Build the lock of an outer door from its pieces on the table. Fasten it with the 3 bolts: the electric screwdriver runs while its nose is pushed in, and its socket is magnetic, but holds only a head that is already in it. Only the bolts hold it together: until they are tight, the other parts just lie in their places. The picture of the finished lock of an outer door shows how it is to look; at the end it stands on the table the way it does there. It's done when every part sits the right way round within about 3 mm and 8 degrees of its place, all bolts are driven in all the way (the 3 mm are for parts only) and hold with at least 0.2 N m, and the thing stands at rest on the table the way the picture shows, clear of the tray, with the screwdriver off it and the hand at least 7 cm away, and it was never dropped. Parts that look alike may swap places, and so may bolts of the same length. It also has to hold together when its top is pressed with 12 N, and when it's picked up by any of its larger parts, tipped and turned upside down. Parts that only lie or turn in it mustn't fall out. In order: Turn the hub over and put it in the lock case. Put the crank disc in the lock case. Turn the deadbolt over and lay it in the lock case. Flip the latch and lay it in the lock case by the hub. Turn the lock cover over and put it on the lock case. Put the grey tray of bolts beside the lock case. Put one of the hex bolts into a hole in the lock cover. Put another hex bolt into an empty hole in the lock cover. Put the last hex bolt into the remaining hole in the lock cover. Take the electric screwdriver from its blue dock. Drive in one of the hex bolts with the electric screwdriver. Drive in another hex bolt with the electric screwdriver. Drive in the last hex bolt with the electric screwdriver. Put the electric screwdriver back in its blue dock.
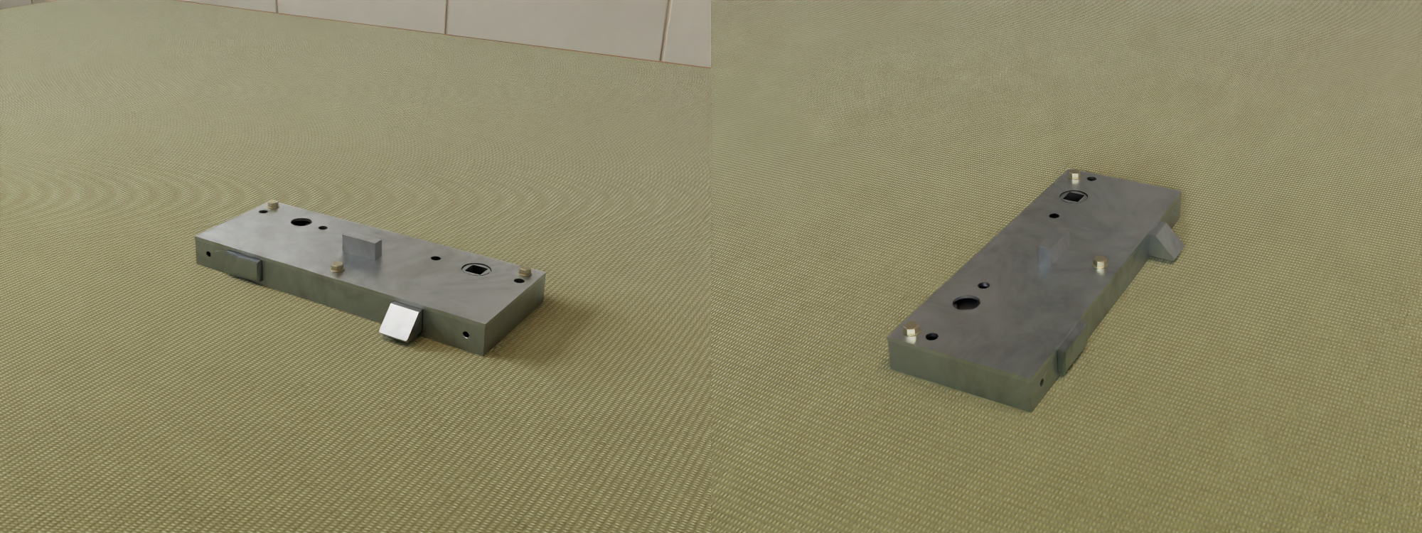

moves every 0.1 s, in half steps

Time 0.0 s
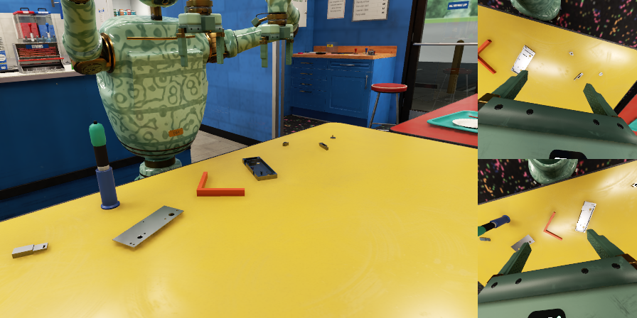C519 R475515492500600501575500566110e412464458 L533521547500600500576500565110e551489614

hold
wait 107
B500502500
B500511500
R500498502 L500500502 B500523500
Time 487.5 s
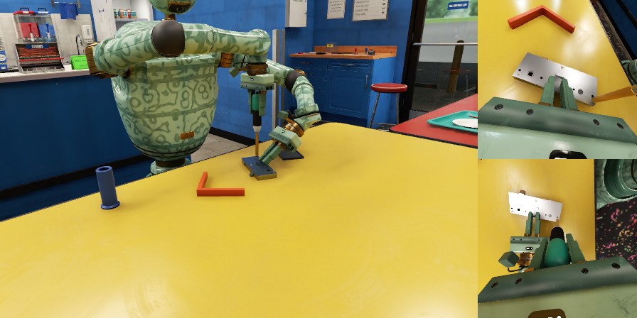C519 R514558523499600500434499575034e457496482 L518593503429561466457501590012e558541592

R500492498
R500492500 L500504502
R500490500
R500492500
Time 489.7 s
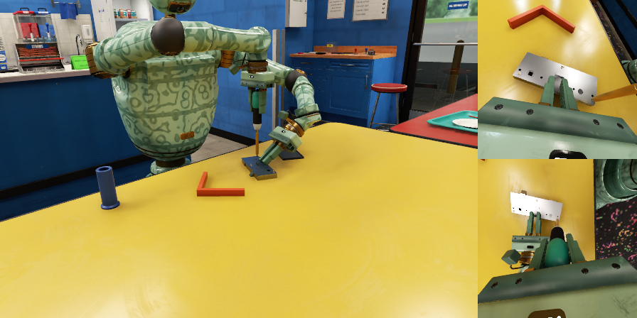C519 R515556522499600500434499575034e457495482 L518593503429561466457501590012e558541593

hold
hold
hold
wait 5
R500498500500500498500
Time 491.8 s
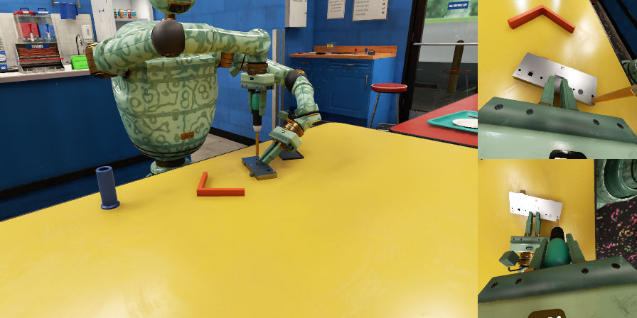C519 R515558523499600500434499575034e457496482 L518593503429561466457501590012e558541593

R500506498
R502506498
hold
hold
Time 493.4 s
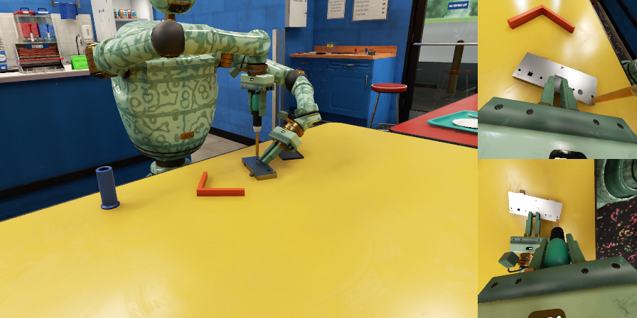C519 R515558523499600501434499575034e457497481 L518593503429561466457501590012e558541593

hold
hold
hold
hold
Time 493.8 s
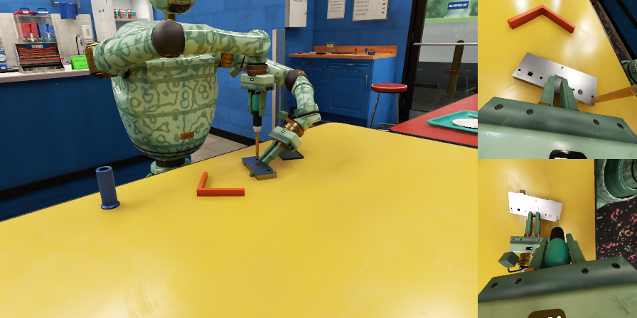C519 R515558523499600501434499575034e457497481 L518593503429561466457501590012e558541593

hold
hold
hold
L500506500
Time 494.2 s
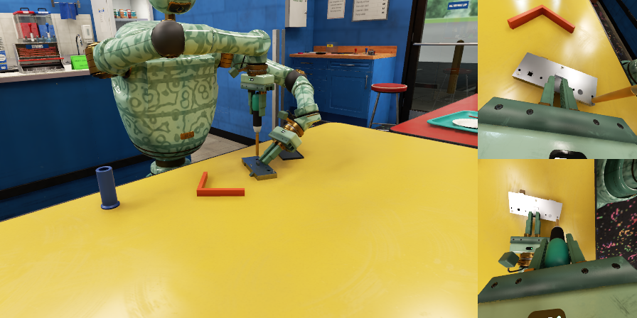C519 R515558523499600501434499575034e457497481 L518593503429561466457501590012e558541593

hold
hold
L500504500
hold
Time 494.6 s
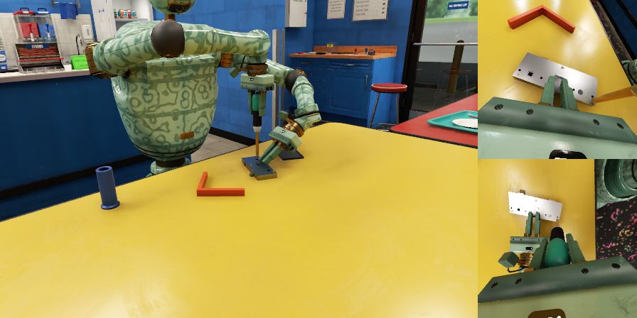C519 R515558523499600501434499575034e457497481 L518593503429561466457501590012e558541592

hold
hold
hold
hold
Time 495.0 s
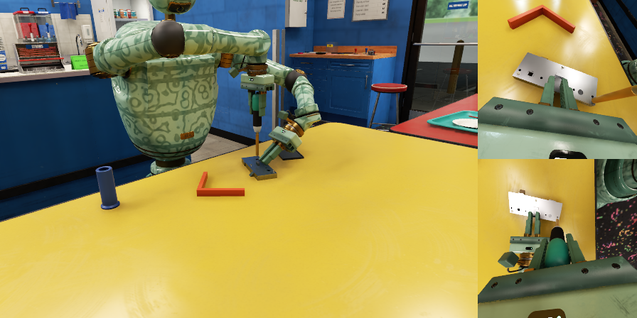C519 R515558523499600501434499575034e457497481 L518593503429561466457501590012e558541592

Re500492502
hold
hold
hold
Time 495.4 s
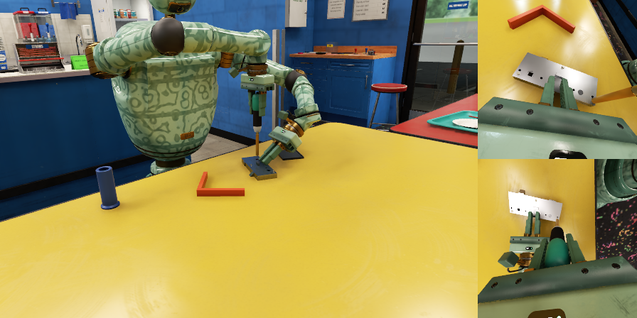C519 R515558523499600501434499575034e457495482 L518593503429561466457501590012e558541592

hold
hold
hold
L500506502
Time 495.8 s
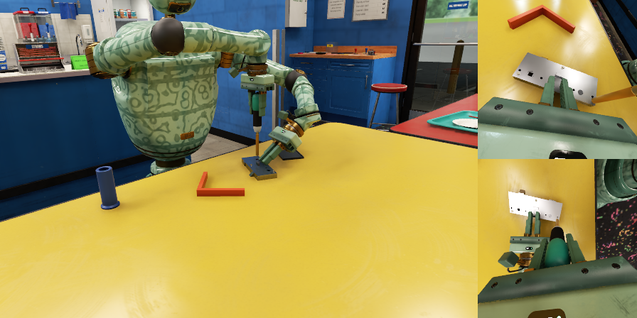C519 R515558523499600501434499575034e457495482 L518593503429561466457501590012e558541592

hold
hold
hold
L500504500
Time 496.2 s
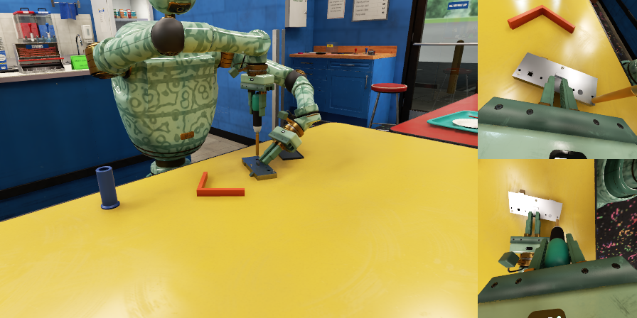C519 R515558523499600501434499575034e457495482 L518593503429561466457501590012e558541593

hold
hold
hold
hold
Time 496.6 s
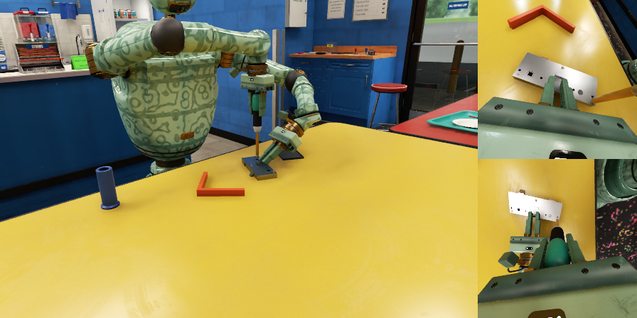C519 R515558523499600501434499575034e457495482 L518593503429561466457501590012e558541593

L500506500
hold
hold
L500504502
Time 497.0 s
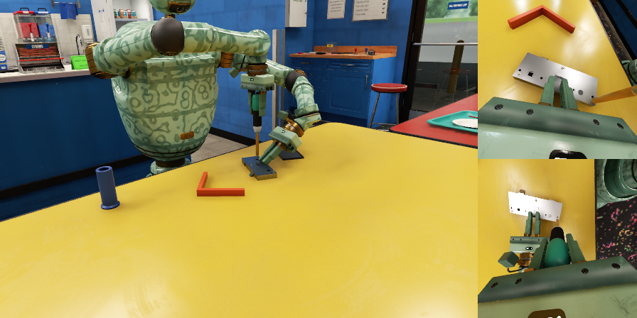C519 R515558523499600501434499575034e457495482 L518593503429561466457501590012e558541592

hold
hold
hold
R500510500
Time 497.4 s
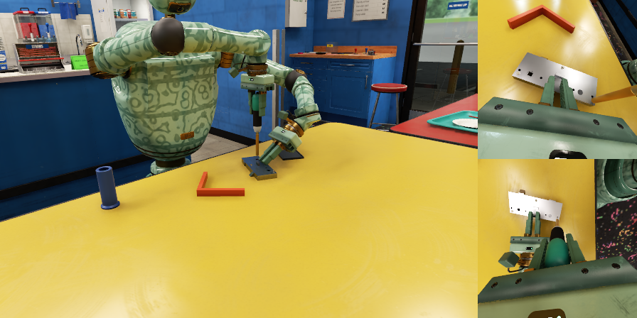C519 R515558523499600501434499575034e457495482 L518593503429561466457501590012e558541593

R500508500 L500506500
hold
hold
hold
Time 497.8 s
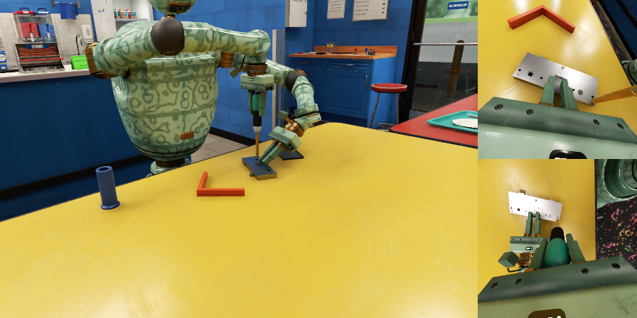C519 R515558523499600500434499575034e457495482 L518593503429561466457501590012e558541592

hold
L500504502
hold
L500504500
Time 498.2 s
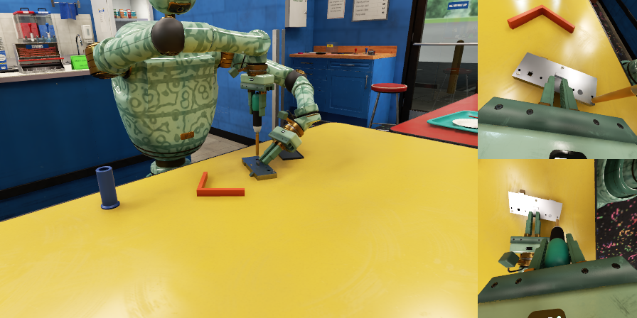C519 R515558523499600501434499575034e457495482 L518593503429561466457501590012e558541593

hold
R500510498
hold
R500508498
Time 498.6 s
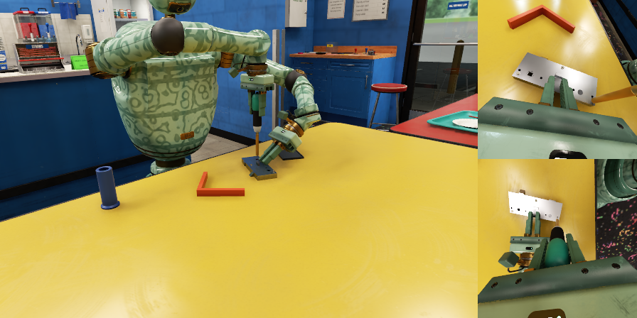C519 R514558523499600501434499575034e456495482 L518593503429561466457501590012e558541593

L500506500
hold
hold
hold
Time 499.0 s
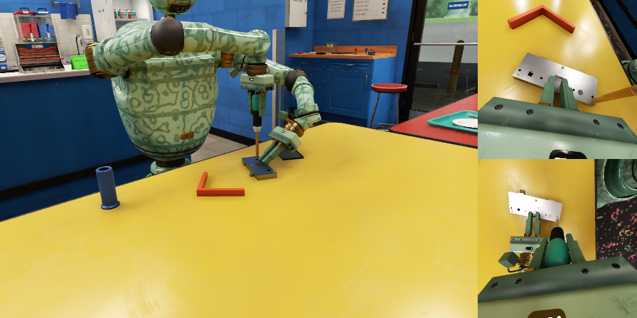C519 R514558523499600501434499575034e456495482 L518593503429561466457501590012e558541592

L500504502
hold
hold
hold
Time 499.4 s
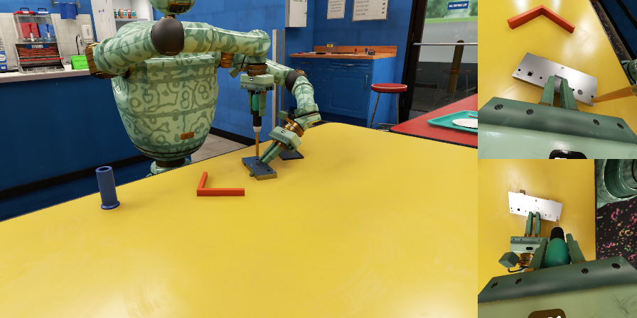C519 R514558523499600501434499575034e456495482 L518593503429561466457501590012e558541593

hold
hold
L500506500
hold
